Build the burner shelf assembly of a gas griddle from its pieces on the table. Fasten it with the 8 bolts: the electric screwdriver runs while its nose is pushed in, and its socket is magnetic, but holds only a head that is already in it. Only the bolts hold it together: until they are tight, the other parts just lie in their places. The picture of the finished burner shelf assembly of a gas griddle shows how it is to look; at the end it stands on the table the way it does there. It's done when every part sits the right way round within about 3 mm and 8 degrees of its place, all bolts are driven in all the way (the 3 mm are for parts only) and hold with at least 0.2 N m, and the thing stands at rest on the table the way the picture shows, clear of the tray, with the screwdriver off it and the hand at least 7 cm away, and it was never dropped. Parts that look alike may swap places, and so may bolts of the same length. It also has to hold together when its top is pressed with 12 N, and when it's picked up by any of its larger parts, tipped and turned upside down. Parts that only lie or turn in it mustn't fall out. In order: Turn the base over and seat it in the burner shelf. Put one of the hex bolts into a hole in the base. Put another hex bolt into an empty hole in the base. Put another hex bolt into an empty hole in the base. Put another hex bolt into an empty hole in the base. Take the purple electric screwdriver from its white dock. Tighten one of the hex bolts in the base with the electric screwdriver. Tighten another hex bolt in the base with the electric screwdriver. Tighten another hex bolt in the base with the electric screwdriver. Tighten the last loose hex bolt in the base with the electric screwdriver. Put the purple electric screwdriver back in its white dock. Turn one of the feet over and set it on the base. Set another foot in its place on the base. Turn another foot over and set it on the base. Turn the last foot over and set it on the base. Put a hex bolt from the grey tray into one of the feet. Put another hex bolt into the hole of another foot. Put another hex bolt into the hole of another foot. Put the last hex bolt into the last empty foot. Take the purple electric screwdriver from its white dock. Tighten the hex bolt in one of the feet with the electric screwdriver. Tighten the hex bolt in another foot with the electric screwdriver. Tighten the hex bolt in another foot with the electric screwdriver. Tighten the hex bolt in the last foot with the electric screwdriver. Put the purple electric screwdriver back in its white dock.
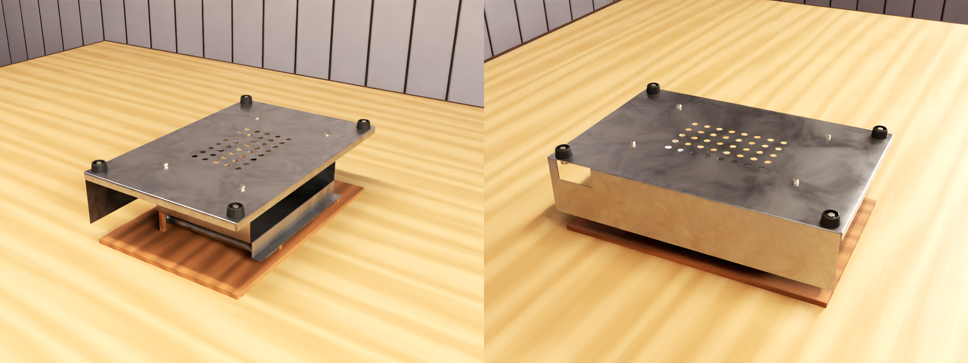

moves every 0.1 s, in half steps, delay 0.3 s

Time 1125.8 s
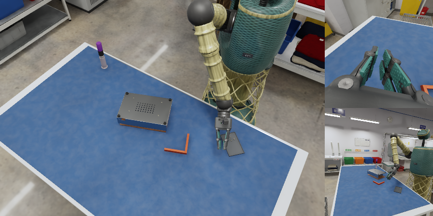C554 R573798405497551414407529521016e534663492

R599472516497454478500
R597472522499456478503
R594470528500456476500
R592466532502458474496
R586464536506460474500
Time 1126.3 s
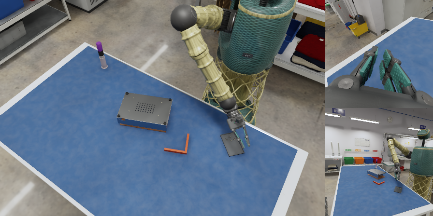C554 R601792406540546420413545482016e515673495

R586462538510462475500
R578482541519466481500
R565516550532466496500
R545550555535468514500
R515576555532472530500
